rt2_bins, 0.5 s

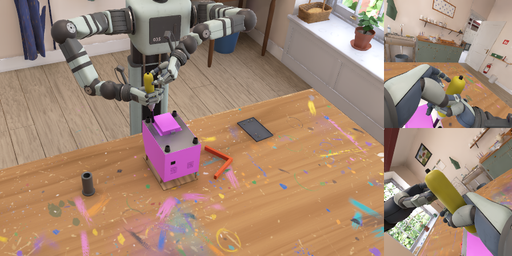R 527 -147 333, 2 99 12, 100 -2 0, 0, tips 12 46 97, 18 39 104, 4 34 101, -9 35 100. L 526 -184 388, -2 -91 -42, -100 2 0, 22, tips 12 -16 104, 13 -64 105, 6 -37 61, -8 -34 55. Base. Camera 1753 -579 1218, -71 32 -63, 37 93 7

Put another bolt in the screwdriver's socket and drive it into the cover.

0 128 128 128 128 128 128 254 128 128 128 128 128 128 128 128 128 128 130 129 129 123 126 128 128 128 166 128 125 128 128 130 128 128 128 128 128 128 128 128 128 128
